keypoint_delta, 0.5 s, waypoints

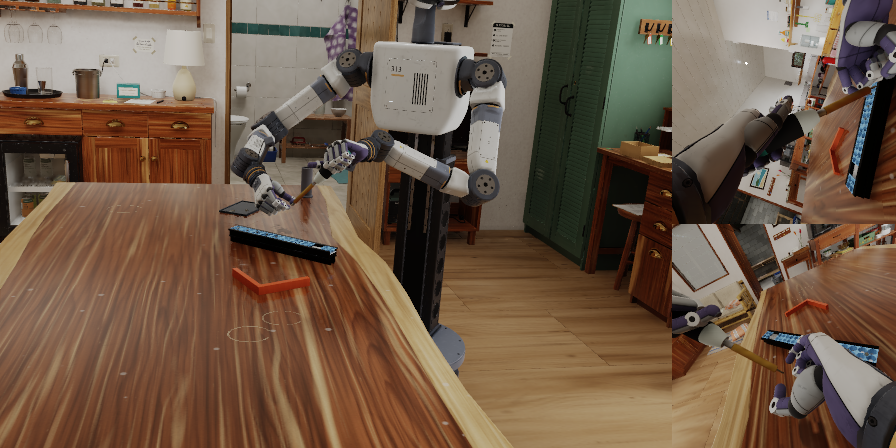R -92 486 1829, 83 52 -18, -21 0 -98, 21, tips 17 22 107, 17 72 107, 6 43 74, -10 41 65, -22 39 59. L 12 376 1759, -17 53 -83, 81 55 19, 0, tips 66 -96 78, 21 -32 80, 6 -26 64, -12 -25 56, -27 -27 50. Base. Camera 574, 1 28 96, 100 -5 0

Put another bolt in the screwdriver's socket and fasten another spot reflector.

R499499497497502489497502499t500501500i500500500m500500500r500499501l500500500 L493475484506499497503502499t498500502i500500495m500496497r500497497l500500499 B500500500
